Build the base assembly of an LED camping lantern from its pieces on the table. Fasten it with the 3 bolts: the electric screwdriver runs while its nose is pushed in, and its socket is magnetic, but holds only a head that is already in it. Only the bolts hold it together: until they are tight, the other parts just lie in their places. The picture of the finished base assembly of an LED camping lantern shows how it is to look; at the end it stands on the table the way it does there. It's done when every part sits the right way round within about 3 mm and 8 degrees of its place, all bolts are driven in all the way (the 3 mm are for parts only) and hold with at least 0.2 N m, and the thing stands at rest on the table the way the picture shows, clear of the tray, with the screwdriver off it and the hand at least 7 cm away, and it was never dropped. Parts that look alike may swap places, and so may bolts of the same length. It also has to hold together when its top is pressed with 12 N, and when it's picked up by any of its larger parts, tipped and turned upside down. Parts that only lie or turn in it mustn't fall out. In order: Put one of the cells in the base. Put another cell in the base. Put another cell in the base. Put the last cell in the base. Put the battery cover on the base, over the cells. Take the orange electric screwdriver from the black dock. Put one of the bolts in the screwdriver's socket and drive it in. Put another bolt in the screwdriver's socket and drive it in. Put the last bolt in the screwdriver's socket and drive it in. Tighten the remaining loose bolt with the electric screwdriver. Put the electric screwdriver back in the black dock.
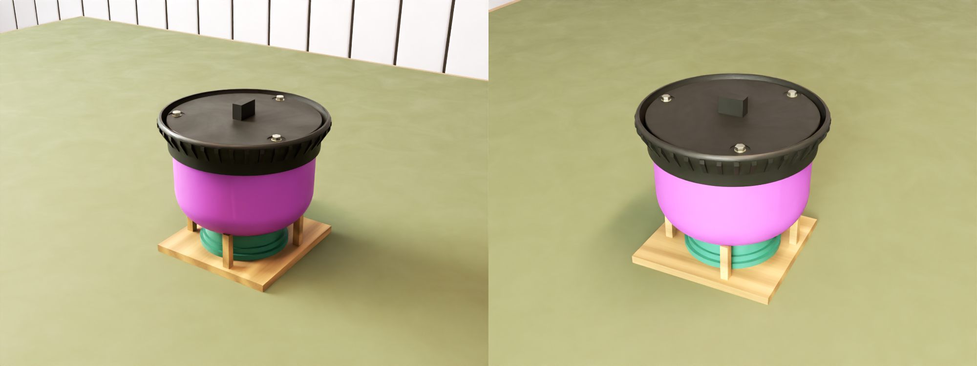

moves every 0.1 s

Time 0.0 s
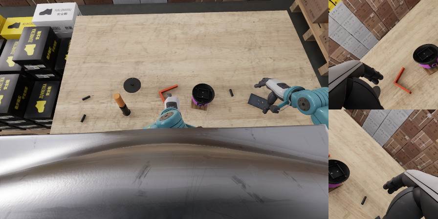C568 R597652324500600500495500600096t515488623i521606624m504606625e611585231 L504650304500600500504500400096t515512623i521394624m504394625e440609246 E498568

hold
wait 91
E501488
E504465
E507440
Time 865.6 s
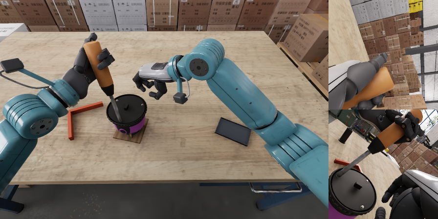C550 R488589341478597513417474549004t517533607i518561608m506544574e572582288 L473550338587459527510461409000t566404578i520472580m504474567e396597251 E500550

L494501511493499496500
L498498504
L500494500
L500493499
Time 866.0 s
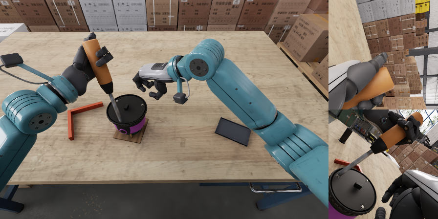C550 R488590341478597513417474549004t517533607i518561608m506544574e572582288 L472550340585457530509457410000t566404578i520472580m504474567e397596252 E500550

L500493500
L500493500
L500494500
hold
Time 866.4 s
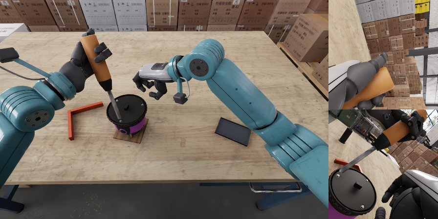C550 R488590341478597513417474549004t517533607i518561608m506544574e572582288 L472547340585457530510457410000t566404578i520472580m504474567e397596254 E500550

hold
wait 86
R500499500
R500494500 L501495500
R500488500 L500489500e496494507
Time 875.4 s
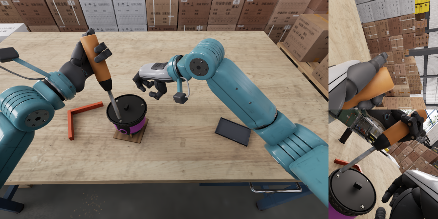C550 R488589341478597513417474549004t517533607i518561608m506544574e572582289 L472547340585457530510457410000t566404578i520472580m504474567e397596254 E500550

R500485500 L500483500
R499486500 L500481500
R500492499 L501482499
R500497500 L501486499
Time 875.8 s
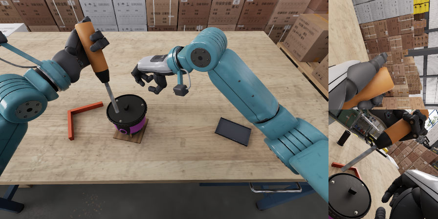C550 R488584341478597513417474549004t517533607i518561608m506544574e571579290 L472540340585457530510457410000t566404578i520472580m504474567e397593258 E500550

L500492500
hold
hold
hold
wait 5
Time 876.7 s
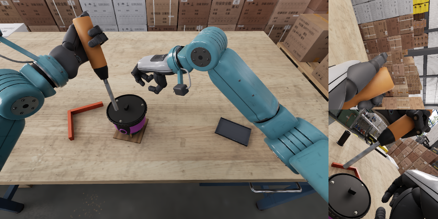C550 R488584341478597513417474549004t517533607i518561608m506544574e571579290 L472538340585457530510457410000t566404578i520472580m504474567e397593259 E500550

B500504500
B499511500
B498518500
B497525500
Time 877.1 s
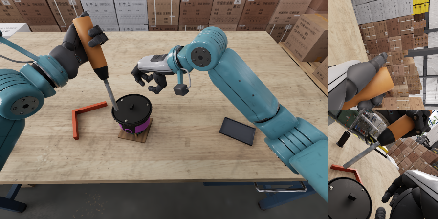C550 R486578343478597513417474549004t517533607i518561608m506544574e571574292 L471532342585457530509457410000t566404578i520472580m504474567e397587262 E500550

B497532500
B496538500
B495544500
B495550500
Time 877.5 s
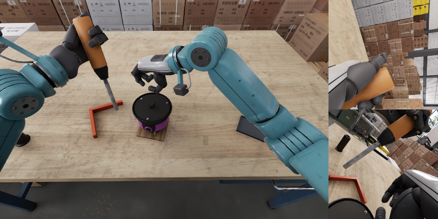C550 R483581338477597513416474548004t517533607i518561608m506544574e570576289 L468535337585457530510457410000t566404578i520472580m504474567e395590257 E500550

B495554500
B494558500
B493562500
B493566500
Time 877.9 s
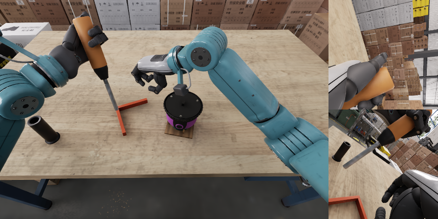C550 R483583341478597513416474548004t517533607i518561608m506544574e570579291 L467538339585457530510457410000t566404578i520472580m504474567e396592260 E500550

B493569500
B493570500
B493571500
B493571500
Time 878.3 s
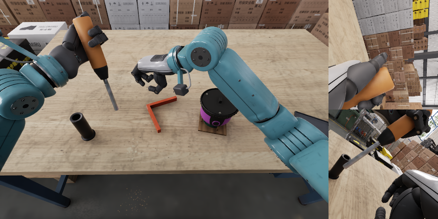C549 R483585339478597513417474549004t517533607i518561608m506544574e570581289 L467539338585457530509457410000t566404578i520472580m504474567e396594258 E500550

B493571500
B493570500
B493568500
B493565500
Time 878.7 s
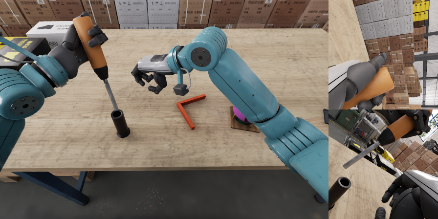C549 R483582342477597512416474547004t517533607i518561608m506544574e572577294 L468536340585457531511457411000t566404578i520472580m504474567e398591259 E500550

B494562501
B494559501
B494554500
B495549500
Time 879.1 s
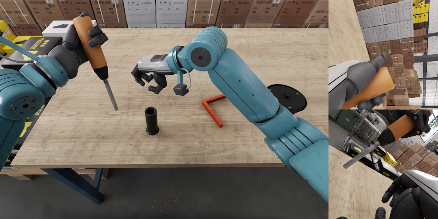C550 R481583339478597513416474548004t517533607i518561608m506544574e568579290 L466538338585457531511457410000t566404578i520472580m504474567e394592257 E500550

B496543500
R501500500 B496538500
B497532500
B498525500
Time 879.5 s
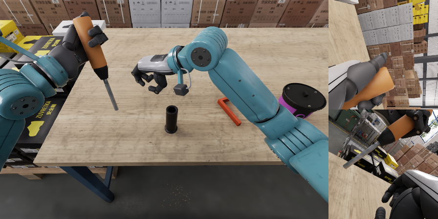C550 R485582341478597513416474547004t517533607i518561608m506544574e572578292 L470536339585457531511457410000t566404578i520472580m504474567e397591258 E500550

B498517500
B499510500
hold
hold
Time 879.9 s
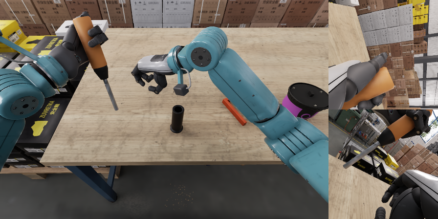C550 R489583343478597513416474548004t517533607i518561608m506544574e573578293 L473537342585457530510457410000t566404578i520472580m504474567e398592262 E500550

hold
hold
hold
hold
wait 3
